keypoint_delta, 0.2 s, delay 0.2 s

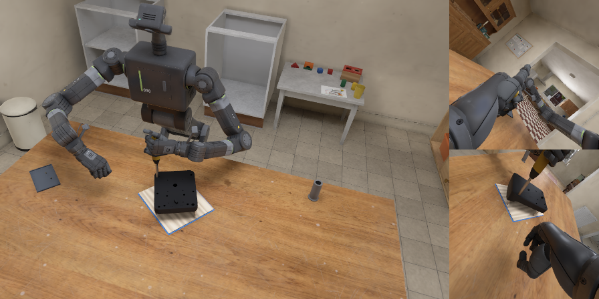R -444 1023 1000, 0 100 0, 96 0 -27, 4, tips 18 34 107, 18 61 108, 6 43 74, -10 41 66, -21 39 59. L -261 841 1066, -82 -12 56, 54 20 82, 0, tips 67 -94 79, 21 -34 68, 6 -30 60, -11 -26 55, -29 -43 71. Base. Camera 1126, 5 65 76, 100 -7 0

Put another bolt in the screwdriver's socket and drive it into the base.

R500500500504501498496501500t500500500i500500500m500500500r500500500l500500500 L501499499501501504497499497t497499500i500499496m500497498r500497496l500500499
